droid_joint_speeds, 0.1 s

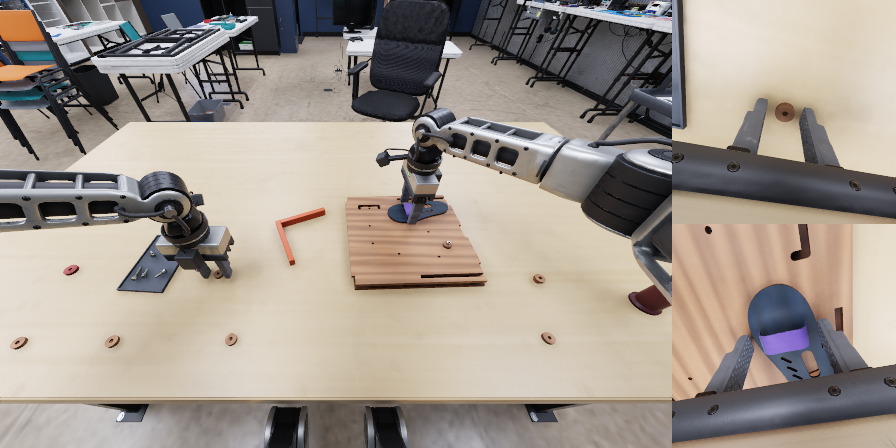R joints 80 27 -89 64 -96 83 -55, 561 -184 801, 1 0 -100, 100 4 1, 69. L joints 95 56 -119 111 -97 66 -124, 394 255 773, 0 0 -100, 0 -100 0, 36. Torso joints 343. Base. Head 0 47. Camera 120 0 1216, 68 0 -73, 0 -100 0

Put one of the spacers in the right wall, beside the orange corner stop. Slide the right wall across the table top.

[0.00, 0.00, 0.00, -0.01, 0.00, 0.00, -0.01, 0.74, 0.00, 0.00, 0.00, -0.01, 0.00, -0.01, 0.00, 0.88, 0.000, 0.000, 0.000, 0.00, 0.00, 0.00]
